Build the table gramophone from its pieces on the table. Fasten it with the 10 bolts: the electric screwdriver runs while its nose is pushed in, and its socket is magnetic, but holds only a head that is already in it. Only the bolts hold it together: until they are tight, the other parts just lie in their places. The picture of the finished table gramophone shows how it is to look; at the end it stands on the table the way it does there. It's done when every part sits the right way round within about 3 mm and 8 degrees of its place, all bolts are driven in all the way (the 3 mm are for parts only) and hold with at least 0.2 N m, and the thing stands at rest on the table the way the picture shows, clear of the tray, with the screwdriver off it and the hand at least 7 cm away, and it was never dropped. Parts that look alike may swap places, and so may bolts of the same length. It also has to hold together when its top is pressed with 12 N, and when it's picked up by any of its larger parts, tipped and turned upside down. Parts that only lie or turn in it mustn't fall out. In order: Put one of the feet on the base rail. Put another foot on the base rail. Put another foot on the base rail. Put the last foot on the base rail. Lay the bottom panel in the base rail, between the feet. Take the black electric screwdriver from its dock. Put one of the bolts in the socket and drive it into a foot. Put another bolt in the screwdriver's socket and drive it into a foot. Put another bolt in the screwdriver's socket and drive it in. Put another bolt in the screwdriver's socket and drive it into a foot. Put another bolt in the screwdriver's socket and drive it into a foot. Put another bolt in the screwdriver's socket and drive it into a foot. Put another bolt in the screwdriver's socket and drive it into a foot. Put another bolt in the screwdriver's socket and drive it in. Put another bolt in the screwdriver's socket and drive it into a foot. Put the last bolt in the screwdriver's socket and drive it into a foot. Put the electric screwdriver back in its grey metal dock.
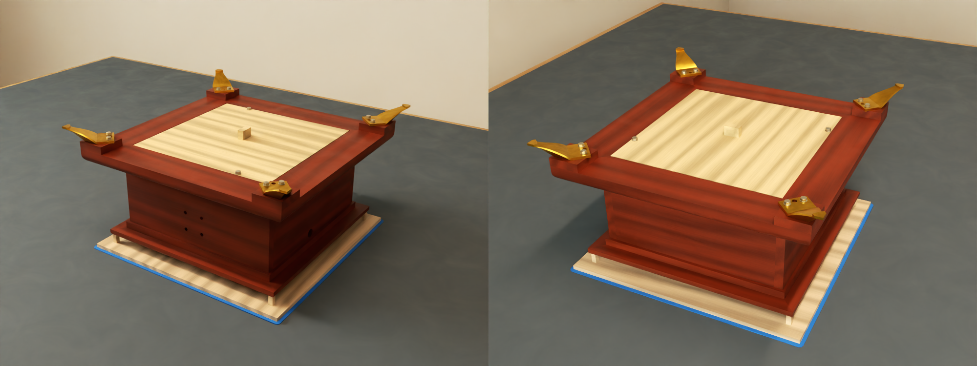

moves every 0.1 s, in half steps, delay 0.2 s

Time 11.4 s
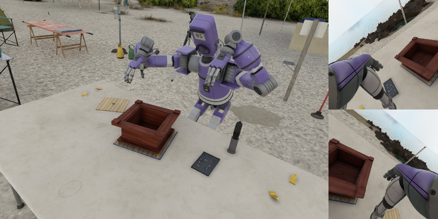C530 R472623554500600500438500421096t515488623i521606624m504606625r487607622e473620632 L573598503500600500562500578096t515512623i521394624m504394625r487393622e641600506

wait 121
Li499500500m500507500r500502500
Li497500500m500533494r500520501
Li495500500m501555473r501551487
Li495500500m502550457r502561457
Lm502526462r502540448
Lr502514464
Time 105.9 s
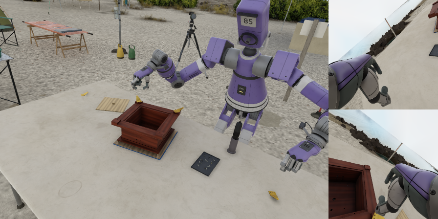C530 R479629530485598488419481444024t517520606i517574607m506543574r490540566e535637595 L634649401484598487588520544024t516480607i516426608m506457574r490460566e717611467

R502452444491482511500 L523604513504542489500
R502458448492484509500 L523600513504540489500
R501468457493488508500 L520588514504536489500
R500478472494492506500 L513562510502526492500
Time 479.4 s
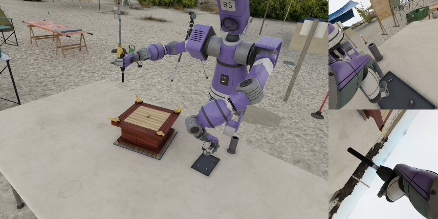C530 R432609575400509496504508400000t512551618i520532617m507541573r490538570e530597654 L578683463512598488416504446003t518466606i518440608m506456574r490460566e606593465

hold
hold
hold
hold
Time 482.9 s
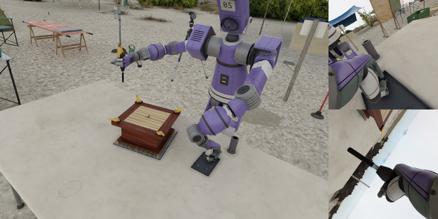C530 R432608575400509496504508400000t512551618i520532617m507541573r490538570e530597654 L583692463517598491416509446000t518464606i519442608m507456572r490460565e606601468

hold
hold
Lt499501501
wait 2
Lt499499501i500503500
Lt499496501i500505500
hold
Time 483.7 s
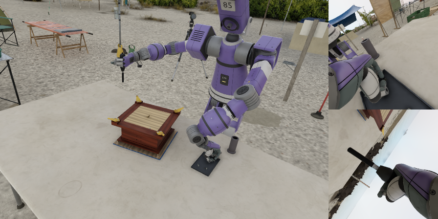C530 R432608575400509496504508400000t512551618i520532617m507541573r490538570e530597654 L583693463516598491416509446000t518464606i519442608m507456574r490460566e606602469

Li501505500
Lt500497501
Lt500500501i500501500
Lt500500499i500502498m500500499r500500499
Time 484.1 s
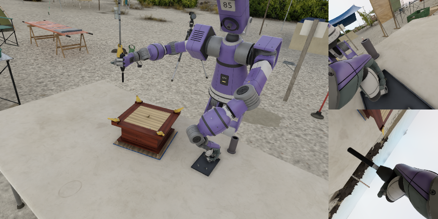C530 R432608575400509496504508400000t512551618i520532617m507541573r490538570e530597654 L583693463516598491416509446000t517460606i519446608m507456574r490460566e606602469

Lm500500497r500500497
Lt501498499i501503498
Lm500500497r500500497
Lm500500497r500499498
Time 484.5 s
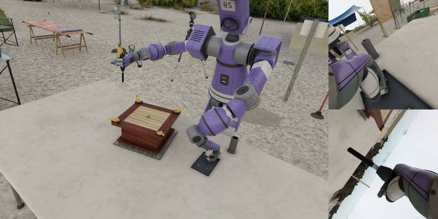C530 R432608575400509496504508400000t512551618i520532617m507541573r490538570e530597654 L583693463516598491416509446000t517460606i519447608m507456573r490460565e606602469

Lr500499498e509510500
hold
hold
hold
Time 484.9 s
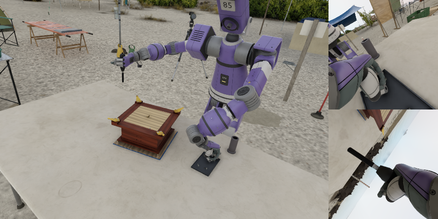C530 R432608575400509496504508400000t512551618i520532617m507541573r490538570e530597654 L583693463516598491416509446000t518460606i520447608m507456569r490459561e607603469

hold
hold
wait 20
R506498494 L503490499
R512498484500498496500 L503472499500496500500
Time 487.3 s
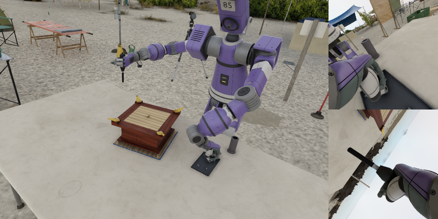C530 R432608575400509496504508400000t512551618i520532617m507541573r490538570e530597654 L583693463516598491416509446000t518460606i520447608m507456569r490459561e607604469

R524498466500496493500 L499464497501482505500t500498499
R539498448499492490500 L496468495506464513500
R548496435498492487500 L497476494510448519500
R553496431498492487500 L495480493509440521500
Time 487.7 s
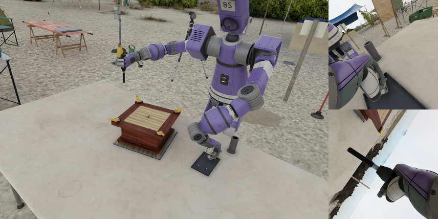C530 R434608572401510495505508400000t512550618i520532617m507541573r490538570e529597653 L583689463516598491418508444000t518460606i520447608m507456569r490459561e610600466

R553496431498490487500 L494484494509440521500
R553498431498490487500 L492484493509438524500
R554502430498490487500 L495484493512436523500
R555502428498488487500 L498484492515436522500
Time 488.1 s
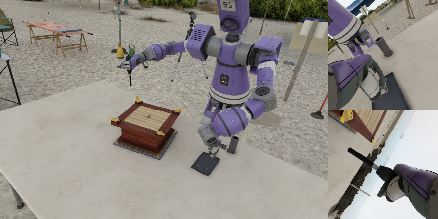C530 R446608556403519488513506401000t512551618i520532617m507541573r490538570e525597651 L581684462502600501449502414000t518460606i520447608m507456569r490459561e623598460

R554504430498488487500 L497484494519438520500
R551506430498488487500 L495484493520438518500
R549506431497488489500 L495486493523440516500
R547508430494488490500 L496486491528442516500
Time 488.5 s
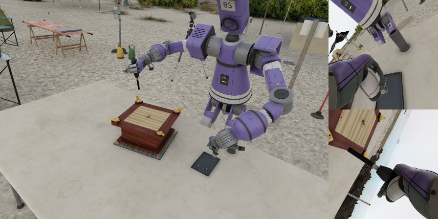C530 R458609541406527480521503402000t512551618i520532617m507541573r490538570e517596645 L579680460484598508494507400000t518460606i520448608m507456569r490459561e640598457

R549508431494488490500e457484455 L496486491529442514500
R547510437496490491500e468512454 L497488494529446514500
R546512439496490491500e487552451 L498488496529448514500
R551512435496488491500 L496488495531446511500
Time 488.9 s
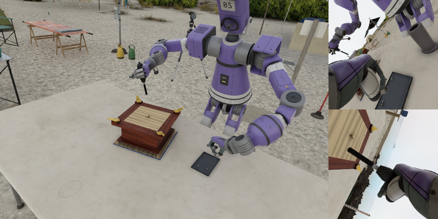C530 R467611527409532473528498404000t512551618i520532617m507541573r490538570e508592636 L578677459470594515531524408000t518460606i520448608m507456569r490459561e653601459

R556510431496486491500 L494486494535444511500
R556514431496486491500 L496490495541446509500
R553512431496486491500 L497486494542448508500
R553512431497486489500 L495486493544450507500
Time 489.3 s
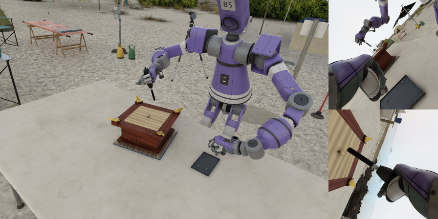C530 R480614511414537464536493407000t512551618i520532617m507541573r490538570e506605624 L576673457453586521563549440000t518460606i520448608m507456569r490459561e664605463

R553510431494486490500 L494486494546454508500
R550508432494488490500 L495488497547454506500
R552508433496488491500 L495486497547454506500
R552510433496488491500 L493486496550456505500e528512520
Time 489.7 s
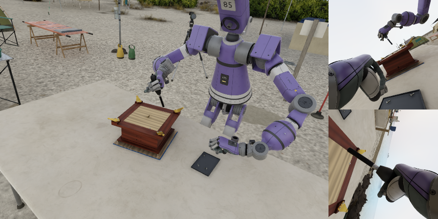C530 R491617496421541454545488411000t512551618i520532617m507541573r490538570e507617610 L574669456440575528575565487000t518460606i520448608m507456569r490459561e671609468

R554512430496488491500 L493488496554458503500i500502499
R553512431496488491500 L493488496555462501500
R552512433496486491500 L494486494556466502500
R553512431497486489500 L494486494559468501500
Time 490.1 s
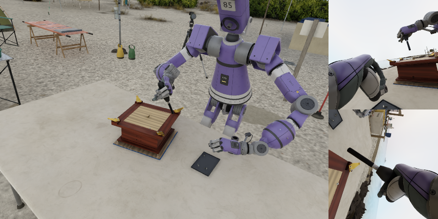C530 R503620480428544447551482416000t512551618i520532617m507541573r490538570e510625594 L572666455428561532569562537000t518460606i520448608m507456569r490459561e678611472

R551510430495488488500 L492486493560470500500
R551510430494488490500 L491486495560472500500
R551510430496488491500 L492486498557472500500
R551512435496488491500 L489484496553474500500
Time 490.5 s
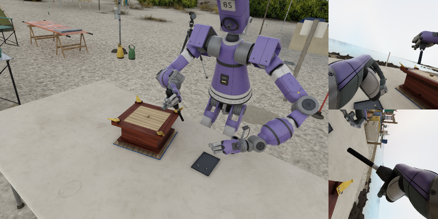C530 R515623465436547439557476421000t512551618i520532617m507541573r490538570e515629581 L571662454419545537555537575000t518460606i519448608m507456569r490459561e681613476

R550512436496488491500 L481480496544478500500
R544510442496488491500 L472474500528486500500
R537508452497490494500 L468470503513494501500
R523504467499494495500 L472474505506496501500
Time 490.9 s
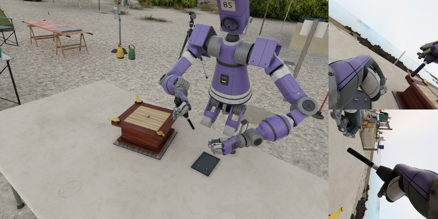C530 R526626450444548432562470427000t512551618i520532617m507541573r490538570e521631568 L567658453412530537539503592000t518460606i519448608m507456569r490459561e683617481

R516502479500496496500 L479480504
R508500491 L489490503
hold
hold
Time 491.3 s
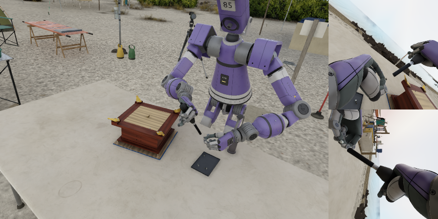C530 R532627442449549429564466431000t512551618i520532617m507541573r490538570e524630561 L562653454410527536536497593000t518460606i519448608m507456569r490459561e681624487

hold
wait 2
Le498508508
Le495516518
Le492524526
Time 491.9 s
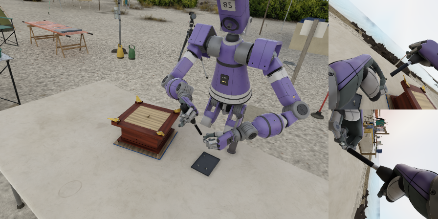C530 R532627441450549429564466431000t512551618i520532617m507541573r490538570e524630561 L561652454410527535536497593000t518460606i519448608m507456569r490459561e681625487

L500500500e489532535
Le482542547
Le474546557
Le471542555
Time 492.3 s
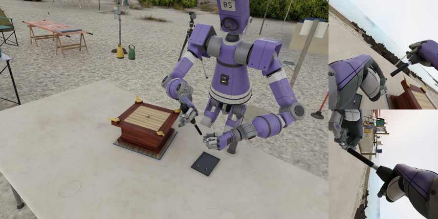C530 R532627441450549429564466431000t512551618i520532617m507541573r490538570e524630561 L561652454410527535536497593000t518460606i519448608m507456569r490459561e679630492

hold
Le492508509
hold
Li500501500
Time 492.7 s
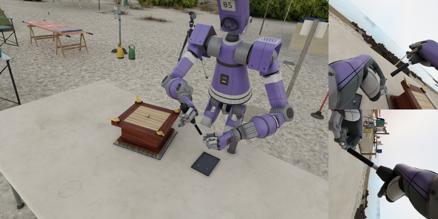C530 R532627441450549429564466431000t512551618i520532617m507541573r490538570e524630561 L561652454410527535536497593000t518460606i519448608m507456569r490459561e674638502

hold
hold
hold
Lt500498499i500502499
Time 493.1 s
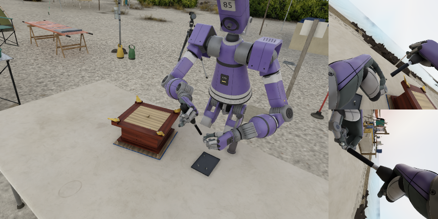C530 R532627441450549429564466431000t512551618i520532617m507541573r490538570e524630561 L561652454410527535536497593000t518460606i519448608m507456569r490459561e674638503

hold
hold
hold
hold
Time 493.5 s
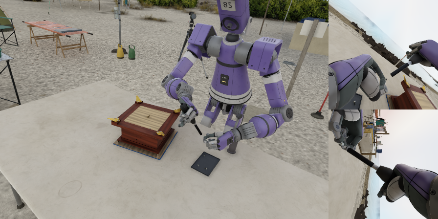C530 R532627441450549429564466431000t512551618i520532617m507541573r490538570e524630561 L561652454410527535536497593000t518460606i519448608m507456569r490459561e674638503

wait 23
L500500500500502500500
L498500499503506499500
L498500499507510500500
L497500498512516500500
L497500498516522500500
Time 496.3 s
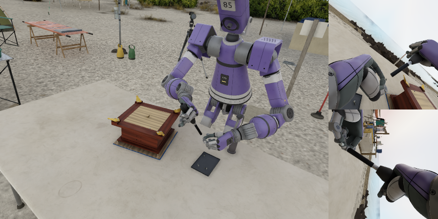C530 R532627441450549429564466431000t512551618i520532617m507541573r490538570e524630561 L561652454411527538538496592000t517460606i519448608m507456569r490459561e674637501

L496498495518524501500
L495498497518524501500
L495498497518526501500
L495498497516526500500
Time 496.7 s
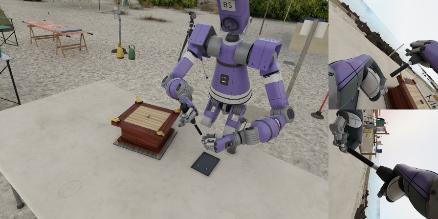C530 R532627441450549429564466431000t512551618i520532617m507541573r490538570e524630561 L561652454418522552551487585000t517460606i519448608m507456569r490459561e671636496

L496498500514522499500
L496498500513518501500
L497498501509514500500
L498498499505508499500
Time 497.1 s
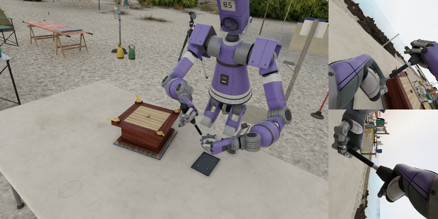C530 R532627441450549429564466431000t512551618i520532617m507541573r490538570e524630561 L560651454430513570567476571000t517460606i519448608m507456569r490459561e664635490

L500500500503504499500
L500500500
hold
hold
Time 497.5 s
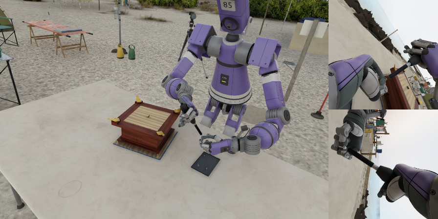C530 R532627441450549429564466431000t512551618i520532617m507541573r490538570e524630561 L560651454434510575571474566000t517460606i519448608m507456569r490459561e661634487

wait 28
L500498500
L501494503
L499492502500498500500
L498492499
L497492498
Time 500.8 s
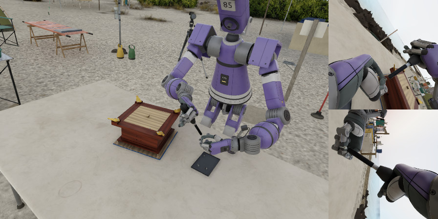C530 R532627441450549429564466431000t512551618i520532617m507541573r490538570e524630561 L559651454434510575571474566000t517460606i519448608m507456569r490459561e661634487

L496494500498500499500
hold
L498498499
hold
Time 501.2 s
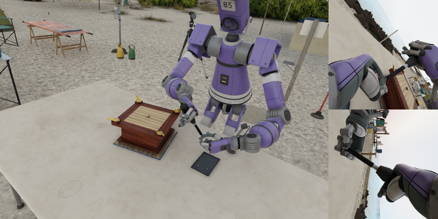C530 R532627441450549429564466431000t512551618i520532617m507541573r490538570e524630561 L559649454434510574570474566000t517460606i519448608m507456569r490459561e662634487

L497498501
Li501503498
L498498499
L498500499
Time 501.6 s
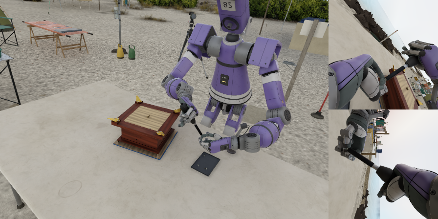C530 R532627441450549429564466431000t512551618i520532617m507541573r490538570e524630561 L558649454434510574570474566000t517460606i519448608m507456569r490459561e661634487

L497502501
Li500502499
L501500498
L501498498501498498500
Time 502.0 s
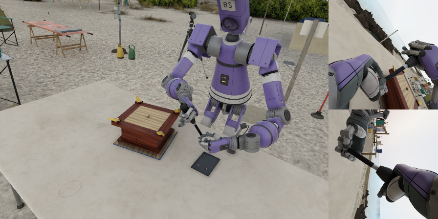C530 R532627441450549429564466431000t512551618i520532617m507541573r490538570e524630561 L558649454434510574570474566000t517460606i520448608m507456569r490459561e661634487

L502498501504498493500
L501498503507496488500
L501498503507494483500
L502498501507496483500
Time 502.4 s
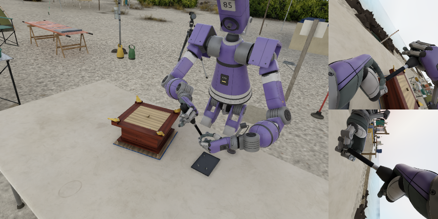C530 R532627441450549429564466431000t512551618i520532617m507541573r490538570e524630561 L558649454433510574569472567000t517460606i519448608m507456569r490459561e662633486

L501498503506496485500
L502498501504496489500
hold
Ri502492495 L502502501501500498500
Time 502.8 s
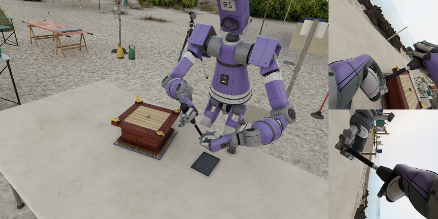C530 R532627441450549429564466432000t512551618i520532617m507541573r490538570e524630561 L558648454432514572563461567000t517460606i519448608m507456569r490459561e665630483

L505508503
Ri502491494 L511514501
L512516500
L509514500
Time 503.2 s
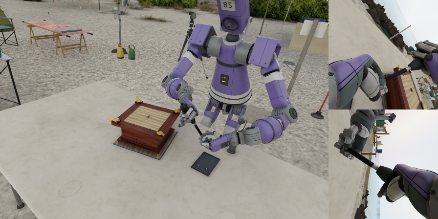C530 R532627441450549429564466431000t512551618i520533617m507541573r490538570e524630561 L559649455432516571561457567000t517460606i519448608m507456569r490459561e666630483

L507512500i500502499
L507510500
hold
hold
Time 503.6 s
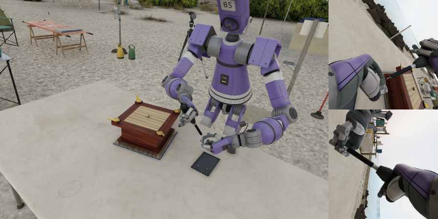C530 R532627441450549429564466431000t512551618i520532617m507541573r490538570e524630561 L561652455432516571561457567000t517460606i519449608m507456569r490459561e667630484

hold
hold
hold
hold
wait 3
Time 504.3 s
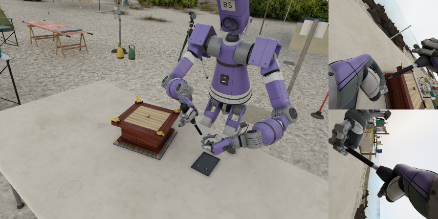C530 R532627441450549429564466431000t512551618i520532617m507541573r490538570e524630561 L561653455432516572561457567000t517460606i519449608m507456569r490459561e667630485

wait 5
L505498499i500501499
L518492492t500501500i500497500m500500502r500500502
L538484482t500505500i499493500m499499503r500501504
L557478473t500507501i499491501m499499504r500501505
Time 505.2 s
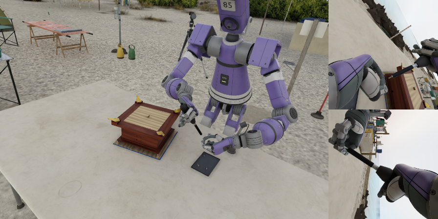C530 R532627441450549429564466431000t512551618i520532617m507541573r490538570e524630561 L562652454432516572561457567000t517460606i519449607m507456569r490459561e667630485

L572476467t500505500m500500502
L578474464m500500502e545468494
L579472462t500501500
L569476468m500500501
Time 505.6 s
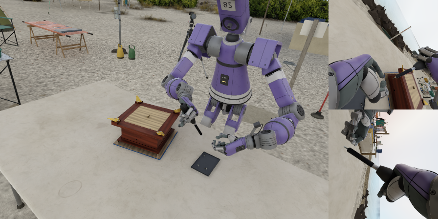C530 R532627441450549429564466432000t512551618i520532617m507541573r490538570e524630561 L575648448432516571560457567003t517466606i518440608m506456573r490460566e674627484

L556482474m500501501
L539488483
L524492491
hold
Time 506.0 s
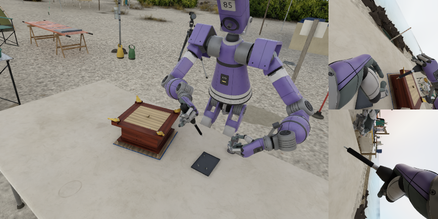C530 R532627441450549429564466432000t512551618i520532617m507541573r490538570e524630561 L589643442432516571560458567004t517466606i518440608m506456574r490460566e682621483

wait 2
L500500500
hold
B496503500
B489511501
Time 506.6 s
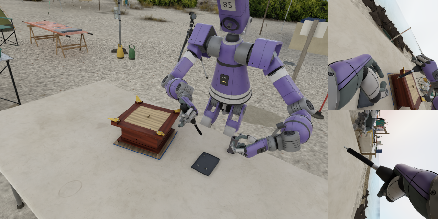C530 R532627441450549429564466431000t512551618i520532617m507541573r490538570e524630561 L591642441432516571561457567003t517466606i518440608m506457574r490460566e683620483

B480519501
B473525501
B471527501
B474524501
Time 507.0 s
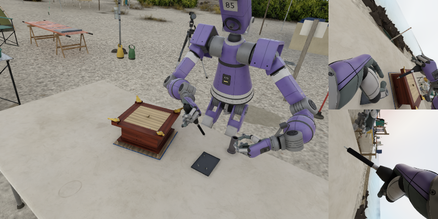C530 R536628441450549429564466432000t512551618i520532617m507541573r490538570e530630562 L595642441432516571560457567003t517466606i518440608m506457574r490460566e690620484

B481517501
B490509500
hold
hold
